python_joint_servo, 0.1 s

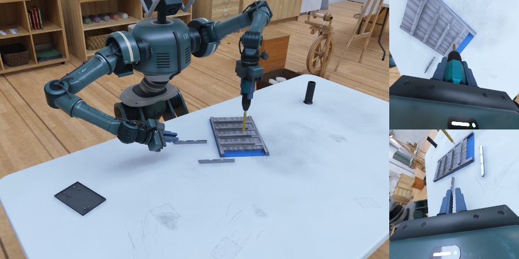R joints 51 72 -70 103 -35 57 -57, 404 -201 861, 1 91 -41, 82 -24 -51, 9. L joints 122 18 -115 82 -58 82 -44, 496 73 1003, 1 0 -100, 99 -16 1, 33. Torso joints 314. Base. Camera 1356 -873 1575, -67 54 -50, 62 79 3
right.servo_j([0.897, 1.263, -1.224, 1.791, -0.610, 0.987, -0.992])
right.gripper.move(0.009)
left.servo_j([2.131, 0.313, -2.009, 1.432, -1.006, 1.432, -0.773])
left.gripper.move(0.033)
torso.move(0.314)
base.move(0.000, 0.000, 0.000)

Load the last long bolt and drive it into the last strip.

right.servo_j([0.945, 1.295, -1.244, 1.764, -0.654, 1.035, -0.813])
left.servo_j([2.107, 0.345, -2.030, 1.397, -1.028, 1.427, -0.837])
left.gripper.move(0.000)
